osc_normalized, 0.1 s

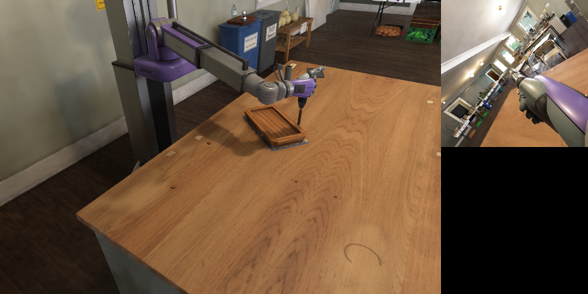R 817 6 255, -18 98 -3, 98 18 -2, 0, tips 65 95 79, 22 32 69, 5 31 72, -11 31 73, -28 42 77. Base. Camera 1160 -1100 698, -47 67 -58, 82 57 -2

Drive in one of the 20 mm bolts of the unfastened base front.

[-0.015, 0.028, -0.020, 0.000, 0.000, 0.000, 1.00, 0.000, 0.000, 0.000, 0.000, 0.000, 0.000, 0.000, 0.000, 0.000, 0.000, 0.000, 0.000, 0.000, 0.000, 0.000, 0.000, 0.000, 0.000]
